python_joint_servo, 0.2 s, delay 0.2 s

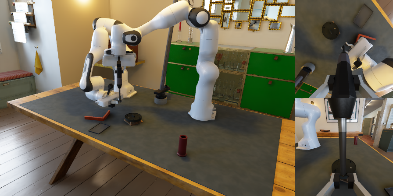R joints 24 29 -13 147 103 95 6, 401 -97 112, 0 100 0, 100 0 0, 14. L joints 57 3 -4 117 0 60 92, 399 -87 318, 0 -1 -100, 64 -77 0, 32. Camera 1394 772 633, -79 -51 -35, -55 83 3
right.servo_j([0.418, 0.501, -0.235, 2.567, 1.789, 1.660, 0.109])
right.gripper.move(0.014)
left.servo_j([0.994, 0.054, -0.075, 2.038, 0.008, 1.051, 1.613])
left.gripper.move(0.032)

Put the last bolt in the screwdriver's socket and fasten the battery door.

right.servo_j([0.471, 0.482, -0.235, 2.583, 1.860, 1.595, 0.123])
right.gripper.move(0.031)
left.servo_j([0.976, -0.047, -0.086, 2.184, -0.001, 1.004, 1.589])
left.gripper.move(0.000)
